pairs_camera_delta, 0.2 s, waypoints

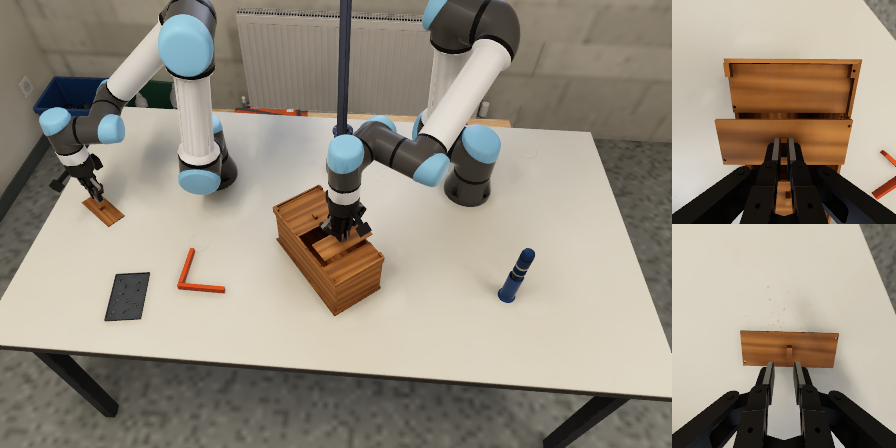R -732 -93 1501, 0 63 77, -77 -49 40, 22. L 17 22 1255, -1 63 78, -82 44 -36, 7. Camera 1197, 0 -63 -78

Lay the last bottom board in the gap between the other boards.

R: position x=-10 y=-6 z=+6 rotation rx=+0.5 ry=+0.2 rz=+1.1 | L: position x=+0 y=+0 z=+0 rotation rx=+0.0 ry=+0.1 rz=+0.0 grip=-7
